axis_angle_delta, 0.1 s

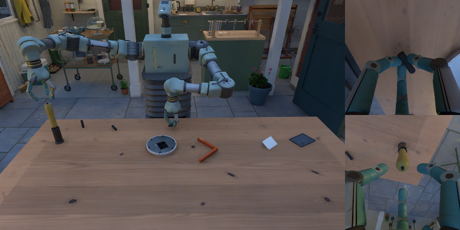R 484 -595 1041, 0 0 -100, -26 -97 0, 62, tips 0 -39 147, 34 19 146, -34 19 147. L 371 35 800, 0 0 -100, 92 40 0, 10, tips 0 19 146, 7 -7 145, -8 -6 145. Base. Camera 1532 41 1545, -86 -1 -51, 0 100 -1

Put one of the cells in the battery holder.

right position: 0.0 0.0 0.0; gripper: 6.2; thumb: 0.0 0.0 0.0; index: 0.0 0.0 0.0; middle: 0.0 0.0 0.0
left position: 0.0 0.0 0.4; gripper: 0.0; thumb: 0.0 -0.6 -0.3; index: -0.4 0.4 -0.2; middle: 0.4 0.4 -0.2
base: 0.0 0.0 0.0
